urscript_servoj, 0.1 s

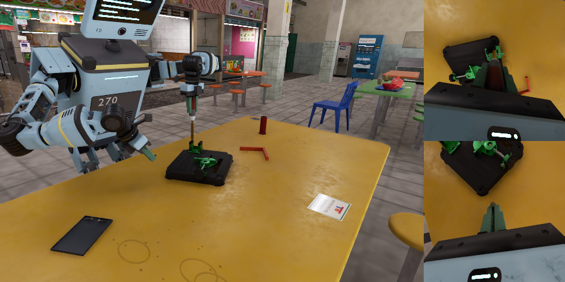R joints 79 44 -52 103 -94 74 -33, 522 -142 138, 10 58 -81, 99 -17 0, 4. L joints 127 47 -90 121 100 -93 75, 416 190 240, -1 0 -100, -1 100 0, 30. Torso joints 409. Base. Camera 1229 -688 529, -58 74 -35, 78 63 3
servoj([1.3819, 0.7632, -0.9125, 1.7968, -1.6459, 1.2929, -0.5769]) # right
rq_move(246) # right
servoj([2.2113, 0.8269, -1.5655, 2.1172, 1.7527, -1.6319, 1.3021]) # left
rq_move(186) # left
set_torso([0.409])
set_base([0.000, 0.000, 0.0000])

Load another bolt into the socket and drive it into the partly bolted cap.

servoj([1.3849, 0.7604, -0.9130, 1.7956, -1.6466, 1.2948, -0.5740]) # right
rq_move(255) # right
servoj([2.2121, 0.8264, -1.5662, 2.1184, 1.7497, -1.6324, 1.3036]) # left
rq_move(253) # left
